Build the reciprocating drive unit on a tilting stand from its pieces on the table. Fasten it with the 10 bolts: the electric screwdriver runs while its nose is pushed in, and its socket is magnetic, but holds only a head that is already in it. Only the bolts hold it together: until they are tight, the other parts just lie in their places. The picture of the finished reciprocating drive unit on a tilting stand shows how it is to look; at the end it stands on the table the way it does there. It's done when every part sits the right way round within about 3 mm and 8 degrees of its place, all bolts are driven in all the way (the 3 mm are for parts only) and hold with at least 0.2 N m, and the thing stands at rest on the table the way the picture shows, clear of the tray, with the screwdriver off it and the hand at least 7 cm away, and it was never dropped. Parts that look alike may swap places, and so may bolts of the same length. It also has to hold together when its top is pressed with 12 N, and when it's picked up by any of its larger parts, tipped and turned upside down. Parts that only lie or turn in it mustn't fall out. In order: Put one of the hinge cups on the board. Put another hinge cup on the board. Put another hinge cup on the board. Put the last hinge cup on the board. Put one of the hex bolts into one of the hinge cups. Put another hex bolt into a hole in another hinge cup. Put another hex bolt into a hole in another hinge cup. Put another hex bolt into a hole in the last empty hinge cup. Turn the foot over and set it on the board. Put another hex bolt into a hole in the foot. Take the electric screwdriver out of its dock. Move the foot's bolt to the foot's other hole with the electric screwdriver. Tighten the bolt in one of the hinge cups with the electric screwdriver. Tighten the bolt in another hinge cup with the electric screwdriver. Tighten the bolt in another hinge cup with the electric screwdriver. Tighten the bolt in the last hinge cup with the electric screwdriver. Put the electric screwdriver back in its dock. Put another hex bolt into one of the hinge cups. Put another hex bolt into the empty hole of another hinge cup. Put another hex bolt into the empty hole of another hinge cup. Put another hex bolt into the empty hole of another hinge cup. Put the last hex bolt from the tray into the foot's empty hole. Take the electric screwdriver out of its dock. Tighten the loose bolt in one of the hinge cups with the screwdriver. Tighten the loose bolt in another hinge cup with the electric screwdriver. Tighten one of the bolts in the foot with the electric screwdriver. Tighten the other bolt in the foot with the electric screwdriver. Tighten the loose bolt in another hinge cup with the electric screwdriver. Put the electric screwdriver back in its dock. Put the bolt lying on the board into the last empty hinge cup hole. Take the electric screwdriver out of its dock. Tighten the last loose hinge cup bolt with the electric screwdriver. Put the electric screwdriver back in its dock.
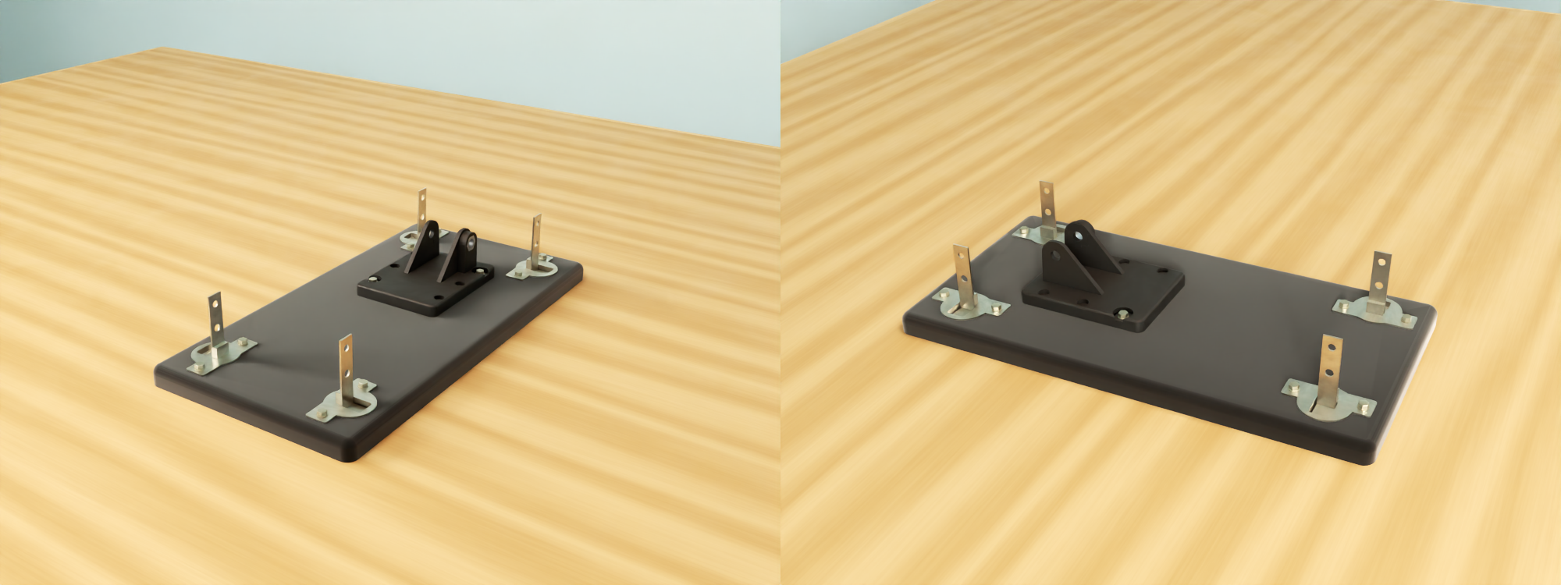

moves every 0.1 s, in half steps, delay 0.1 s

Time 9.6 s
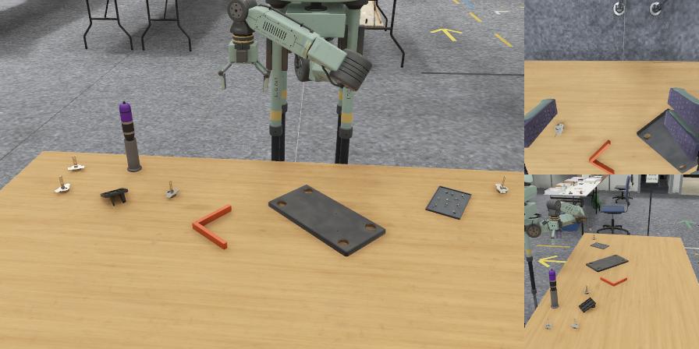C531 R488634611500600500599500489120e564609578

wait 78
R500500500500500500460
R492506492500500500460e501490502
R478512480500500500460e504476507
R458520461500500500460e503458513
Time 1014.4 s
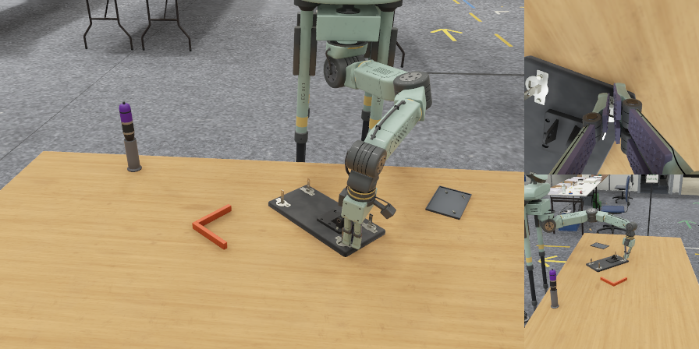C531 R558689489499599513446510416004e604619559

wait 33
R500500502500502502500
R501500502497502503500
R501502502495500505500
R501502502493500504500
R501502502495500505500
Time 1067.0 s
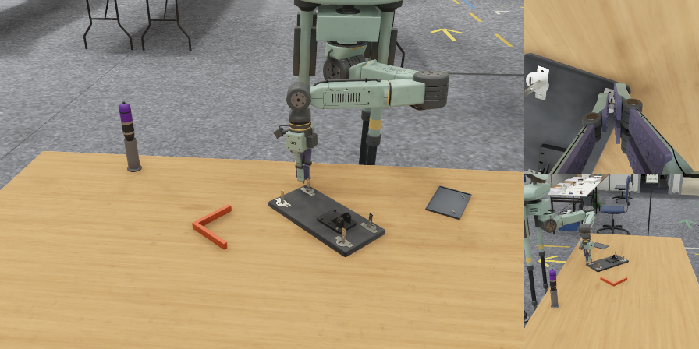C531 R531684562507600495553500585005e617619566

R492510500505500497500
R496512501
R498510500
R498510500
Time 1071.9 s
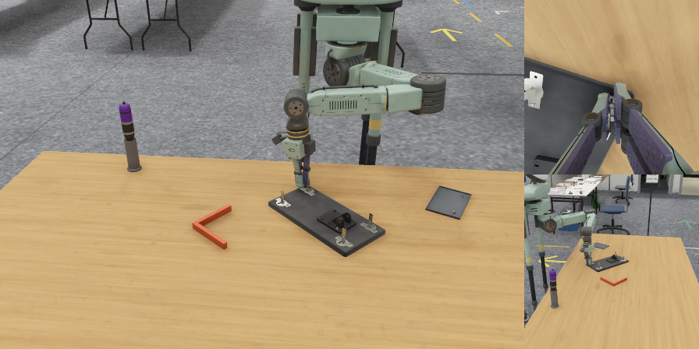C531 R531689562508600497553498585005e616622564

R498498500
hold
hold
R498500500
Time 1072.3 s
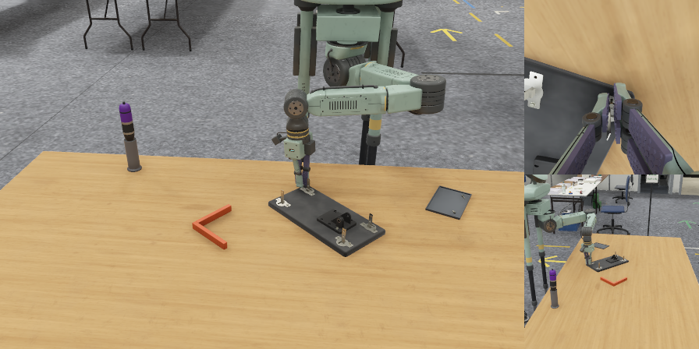C531 R530689562508600497553498585005e616622564

R498500501
R498502501500500502500
R500502502
R500502500
R500500500
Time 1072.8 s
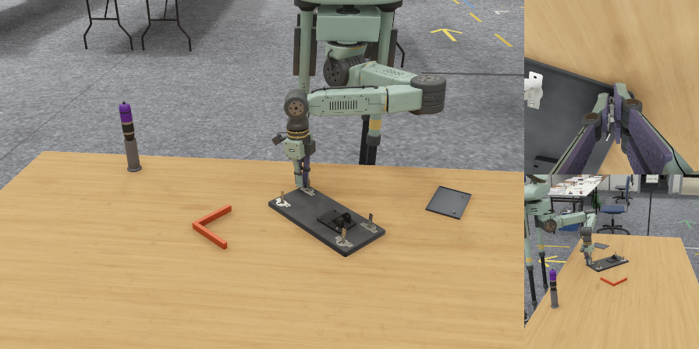C531 R530689562507600497553499585005e616622565

R500500498
hold
R498500500
R498500500
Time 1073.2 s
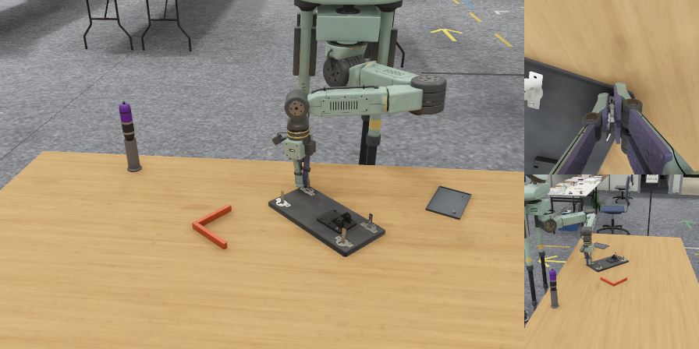C531 R530689562507600497553499585005e616622565

hold
hold
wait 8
R500502500
R500504500
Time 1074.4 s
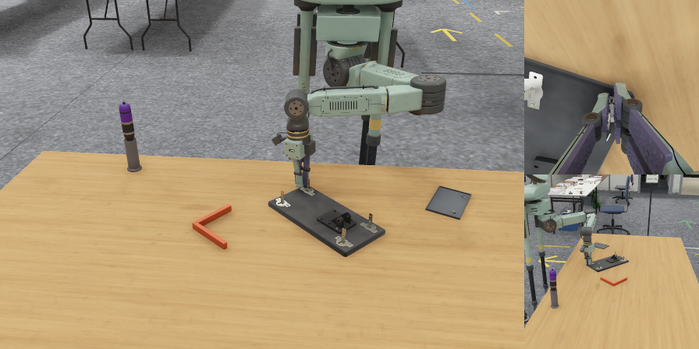C531 R530689562507600497553499585005e616622565

R500506500
hold
R500502500
R500502500
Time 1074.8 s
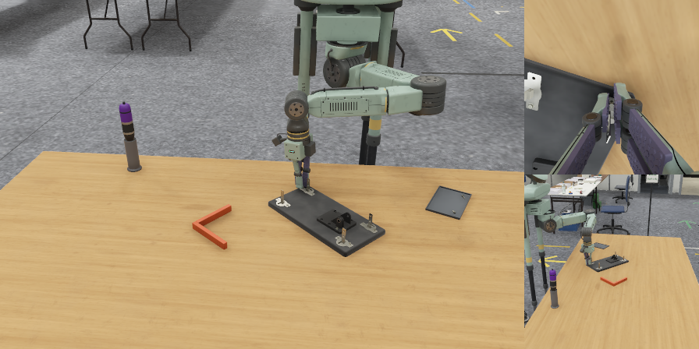C531 R530690562507600497553499585005e616623565

R500504500
hold
R500502498
hold
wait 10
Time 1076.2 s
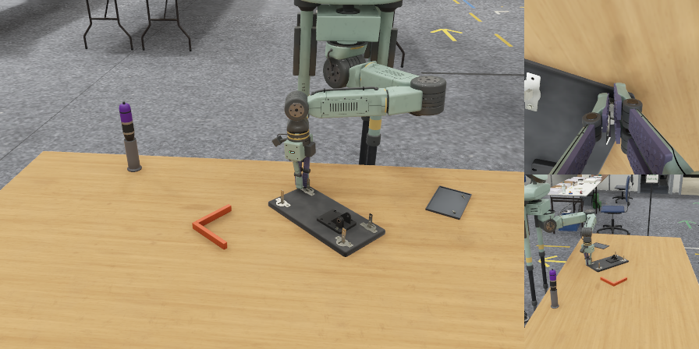C531 R530690562507600497553499585005e616623565

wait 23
R500502498500500500514
R500502498500500500504
hold
R500500500
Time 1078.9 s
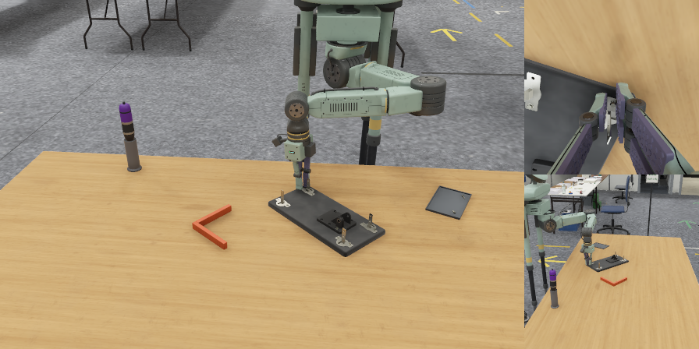C531 R530690561507600497553499585010e616623565

R498494500
R498480501
R498466501
R498448500
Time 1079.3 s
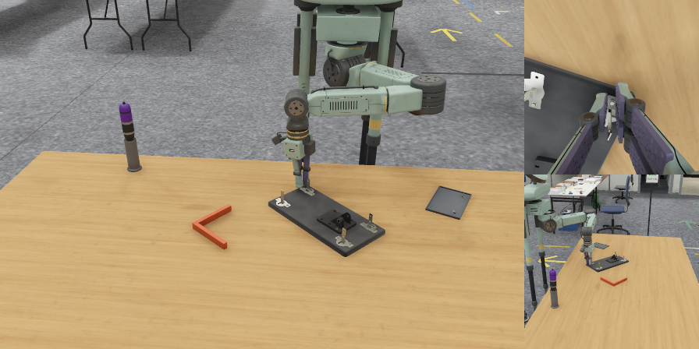C531 R530687561507600497553499585010e616621565

R501436496500500500520
R516440494e515466514
R537454491
R566476483
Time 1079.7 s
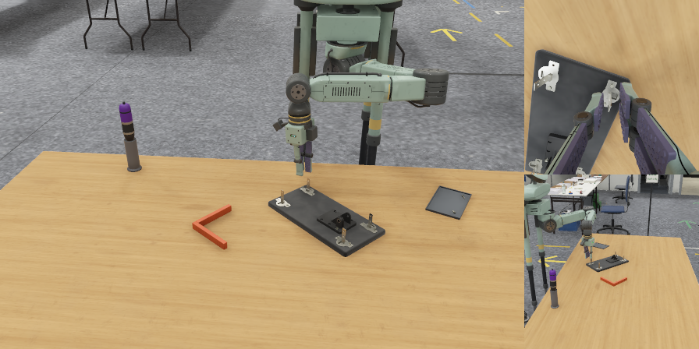C531 R533675560507600497553499585029e619616567

R588498476501500502500
R602510472
R608512473e584518578
R611510476502500500500
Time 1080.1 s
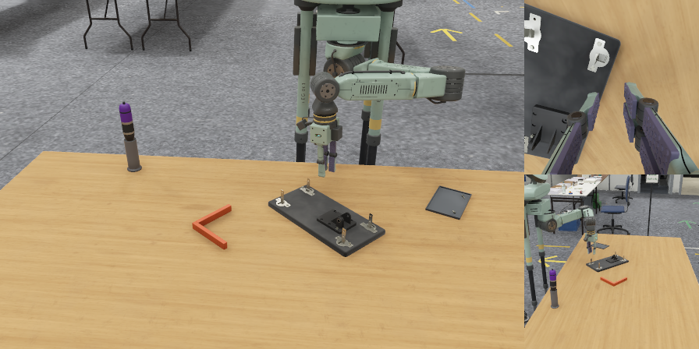C531 R553676555505600497553499585030e636619581

R611508478
R614510479501500502500e565518588
R612512478
R611512476
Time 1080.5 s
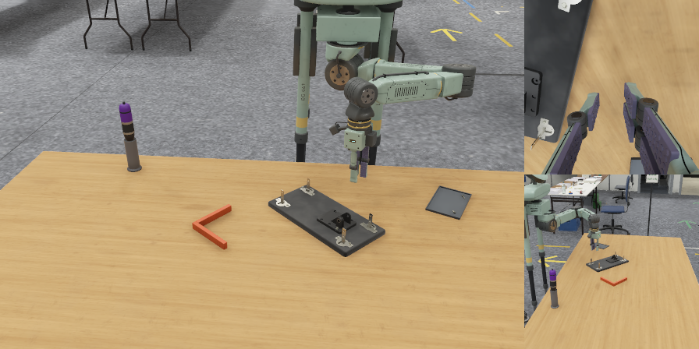C531 R576677550503600499553499585030e650623599

R608510471500500500500
R602508470e525508558
R603508468501500502500
R602510470
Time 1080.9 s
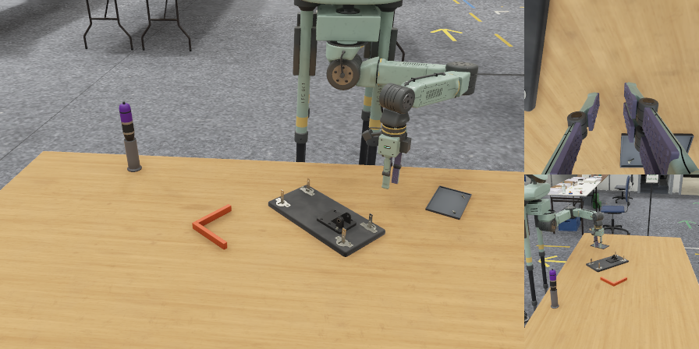C531 R600680543501600500554500584030e656626611

R599512473e513508540
R601516473500500500500
R604518472e507508529
R610518471500500502500
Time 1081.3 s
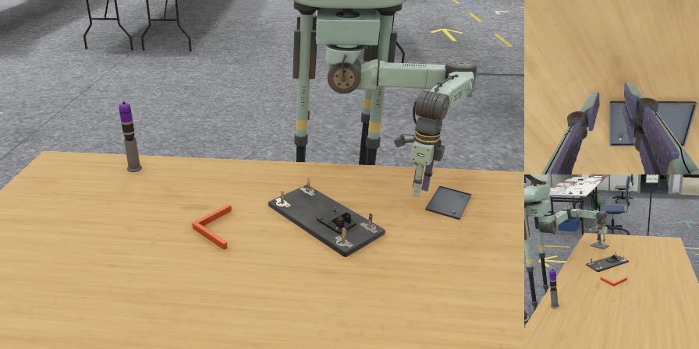C531 R621683537500600500554500584030e658629618

R605522474e504510516
R590520477500500500500
R566522483500500500500
R538526489
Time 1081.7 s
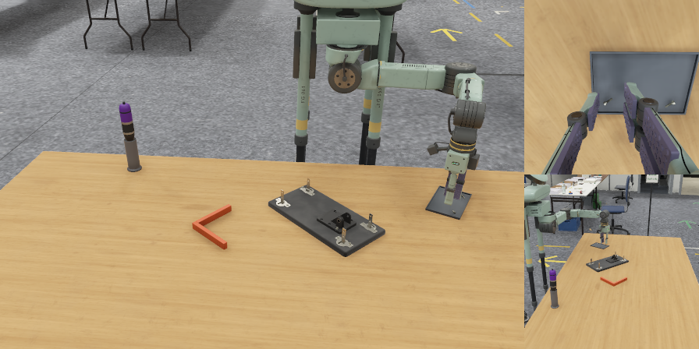C531 R638687533499600500554500584030e659631620

R518526494
R504522499
R500514500
hold
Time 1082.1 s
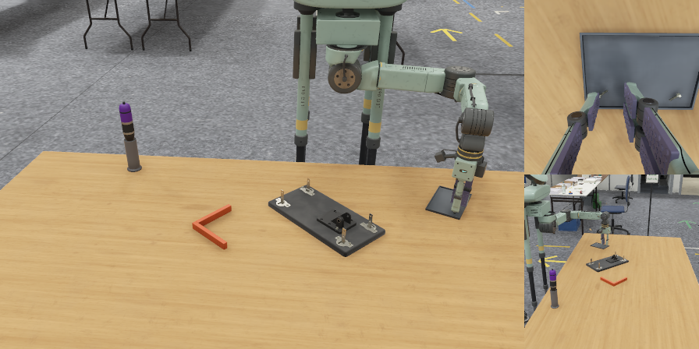C531 R639691533499600500554500584030e659634621

hold
hold
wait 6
R500504502
hold
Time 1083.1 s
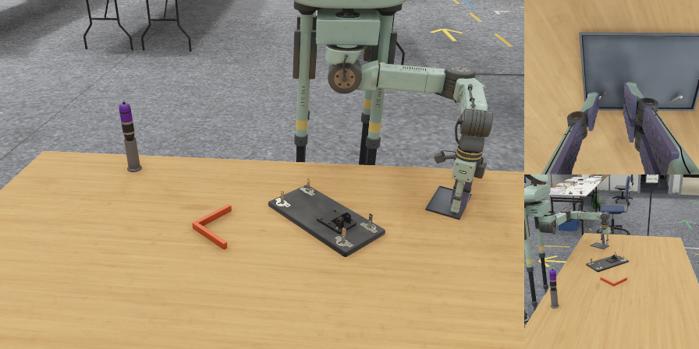C531 R639692533499600500554500584030e659634621

R502504500
R502502500
R502502500
hold
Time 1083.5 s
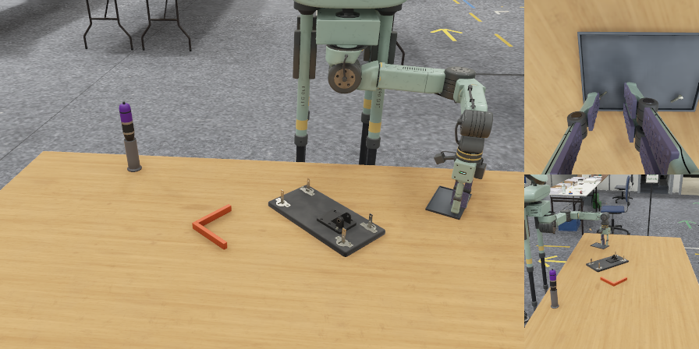C531 R639692533499600500554500584030e659634621

R500504500
hold
R500500500
hold
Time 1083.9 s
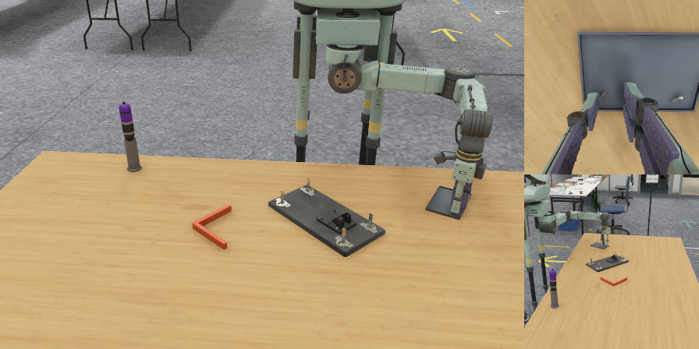C531 R639692533499600500554500584030e659634621

hold
hold
hold
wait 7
R499502504
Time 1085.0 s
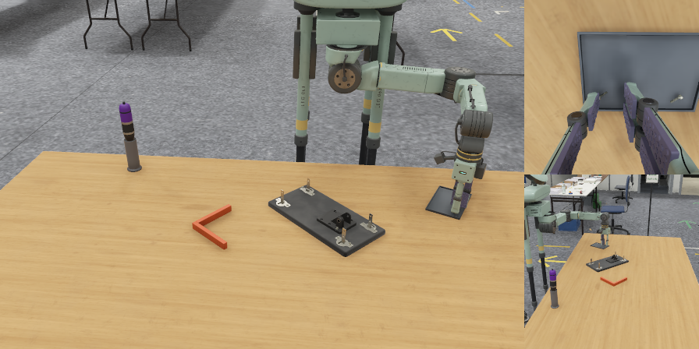C531 R639692533499600500554500584030e659634621

R499502506
R500502508
R500504508
R500502508
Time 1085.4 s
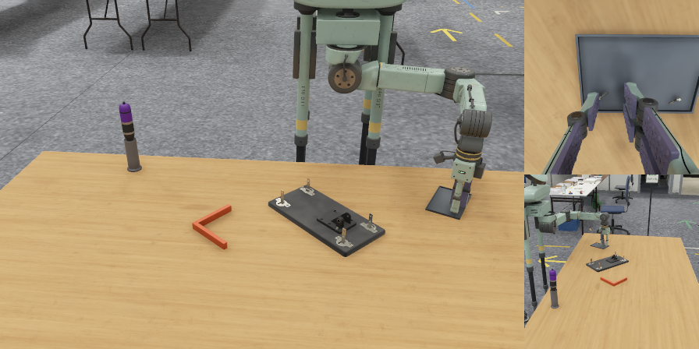C531 R639692534499600500554500584030e659635622

R500502508
R501502506
R501502506
R500502508
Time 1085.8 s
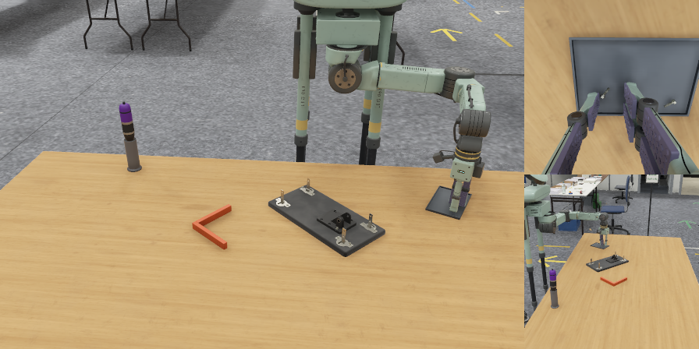C531 R639692535499600500554500584030e660635624

R500502508
hold
hold
hold
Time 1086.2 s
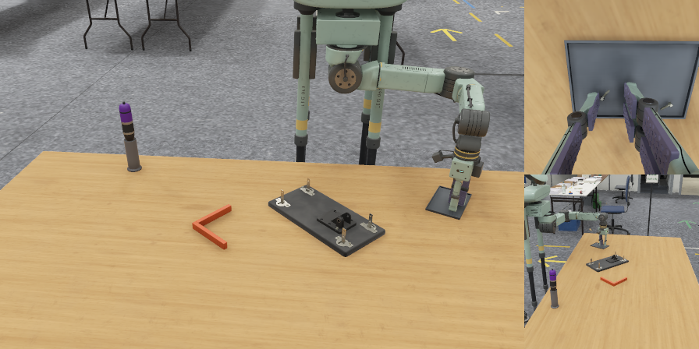C531 R639693537499600500554500584030e660635625

hold
Re488598491
hold
hold
hold
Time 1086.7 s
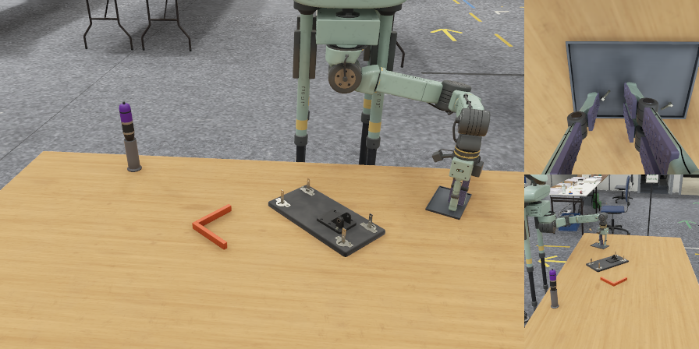C531 R639693537499600500554500584030e658648624

hold
hold
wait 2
R500498502
R500494502e504484501
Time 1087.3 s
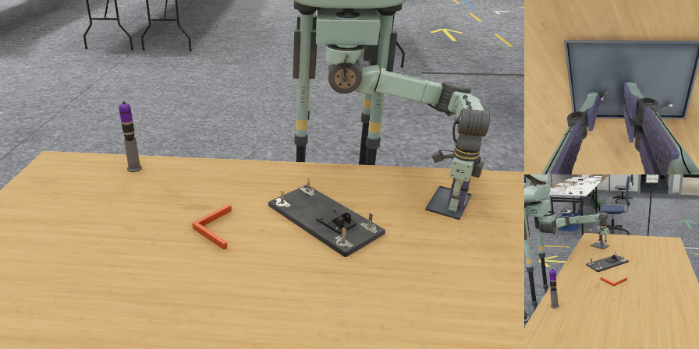C531 R639693537499600500554500584030e658648624

R500482500e506464501
R500468500500500500540e504456499
R500450508
R503434519500502500500e508440516
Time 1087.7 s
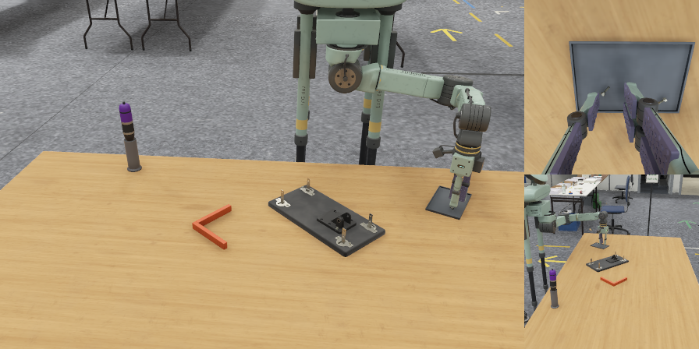C531 R639685538499600500554500584040e659640624

R505424530e508424527
R502422535e506412534
R497440528e501430529
R498474516
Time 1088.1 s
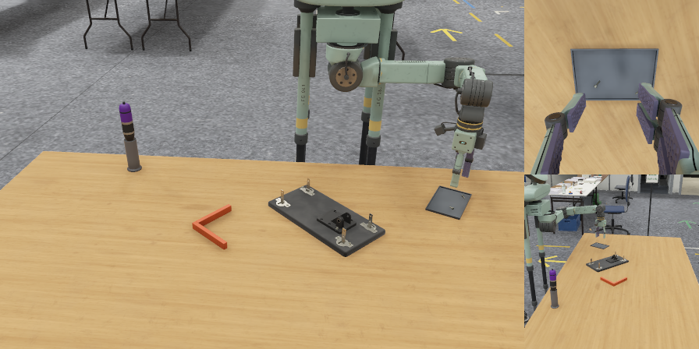C531 R639672543500600500554500584071e661625630

R499490506
hold
hold
hold
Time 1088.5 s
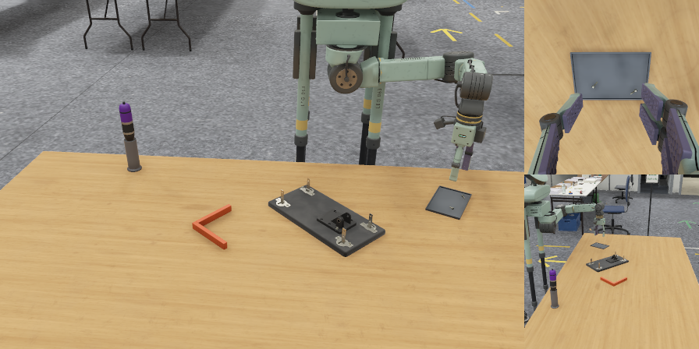C531 R639671544500600500554500584070e661624631

hold
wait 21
R500500498500502500460
R501504496500512500460
R498510491500524500460
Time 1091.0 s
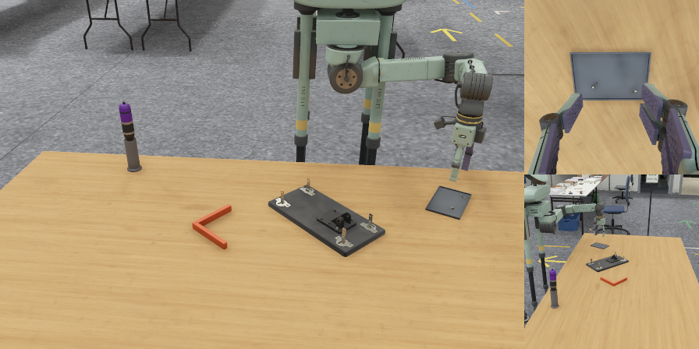C531 R639671544500600500555500583067e660624631

R496522484500540500460
R495530480500556500460e498514481
R495534478500564500467
R497534479500564500500
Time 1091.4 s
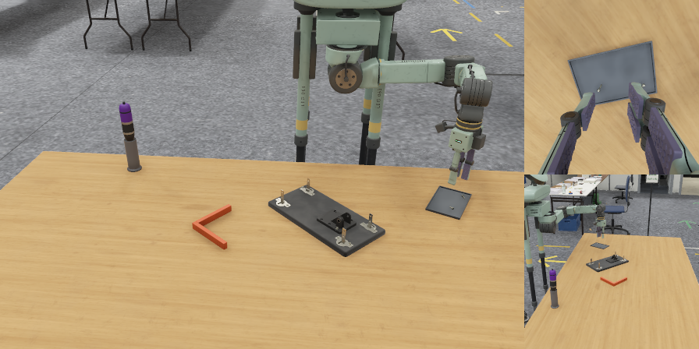C531 R638676541499600501579500561031e660627627

R495536480500562500500
R494536482498558500500e498516485
R495536486498542500500
R498536491500526500500
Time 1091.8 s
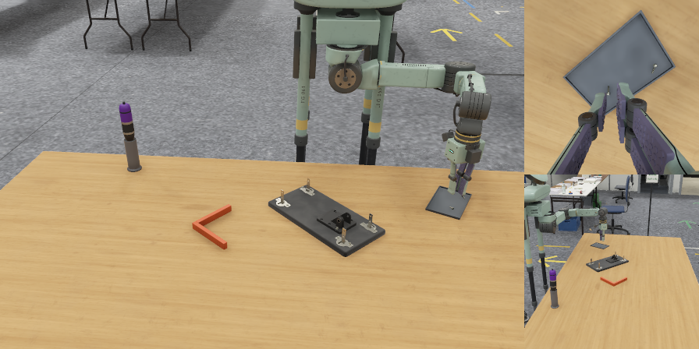C531 R637683537500600500597500524012e660631624

R497530495500512500500
R498522500
hold
R502502500
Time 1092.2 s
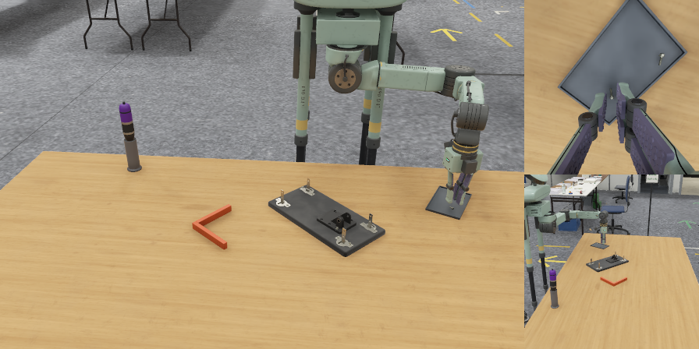C531 R637688536500600501599500516012e660634623

hold
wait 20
R500504500
R500510500500504500500
R500518500500506500500
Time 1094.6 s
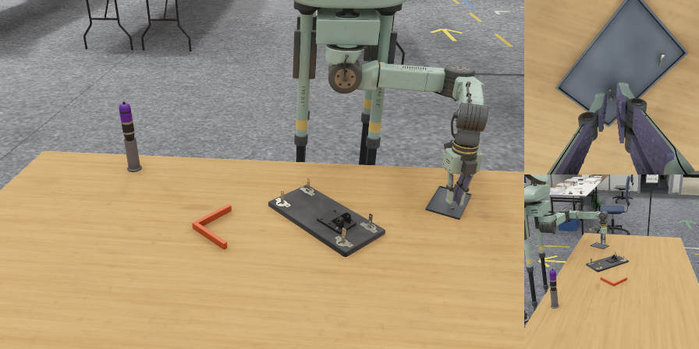C531 R637690536500600500599500514012e660634623

R500522502500506500500
R500520502500506500500
R500514500
R500508500
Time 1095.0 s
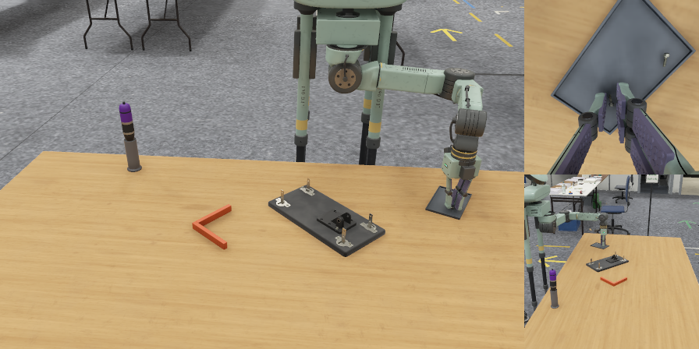C531 R637693536500600500599500511012e660636624

R500504500
R500502500
R500502500500500500488
hold
hold
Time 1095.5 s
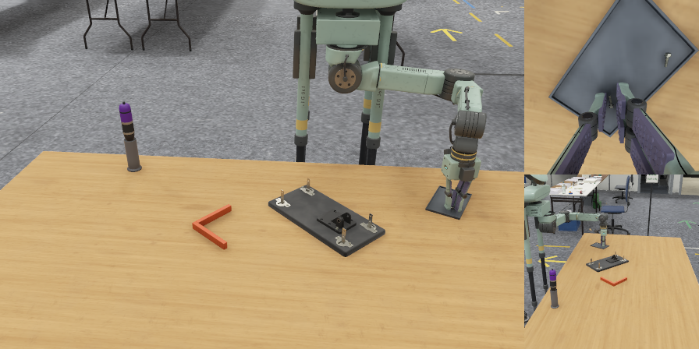C531 R637694536500600500599500511006e660637624

hold
hold
hold
hold
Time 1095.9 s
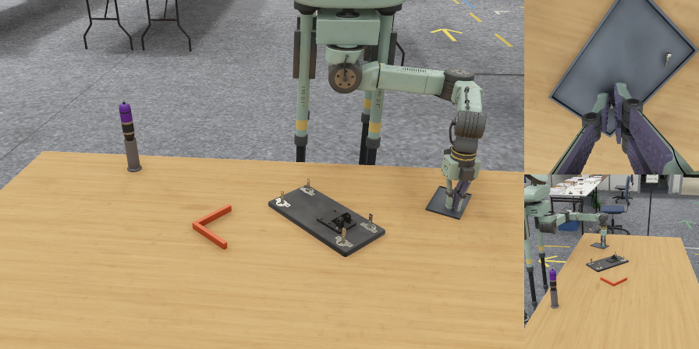C531 R637694536500600500599500511006e660637624

hold
hold
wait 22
R500498500
R500492498
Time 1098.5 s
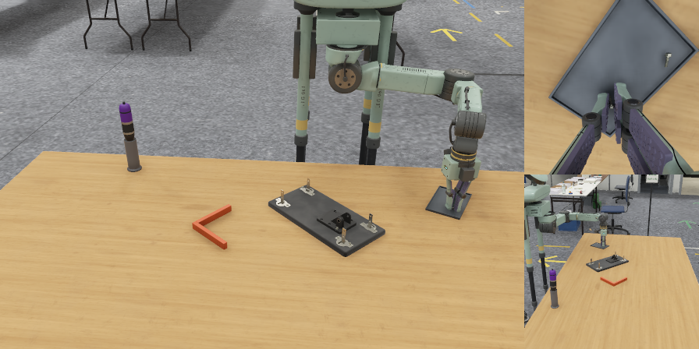C531 R637694536500600500599500511006e660637624

R500478498
R498462500500502500500e500474498
R482454500500514500500
R461450501500528500500
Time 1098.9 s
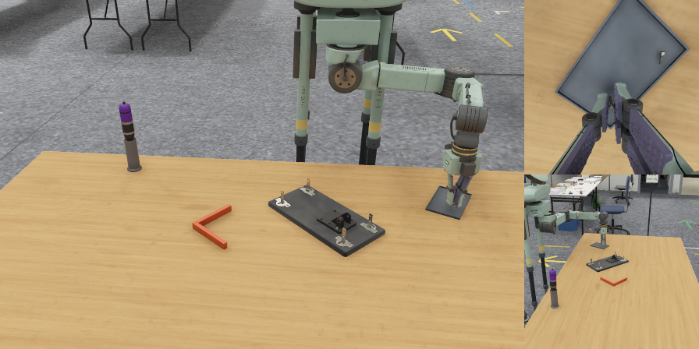C531 R636687536500600500600500508006e660633623

R436456501500546500500
R419464501500558500500
R406470497500568500500e489484462
R404476495502570500500
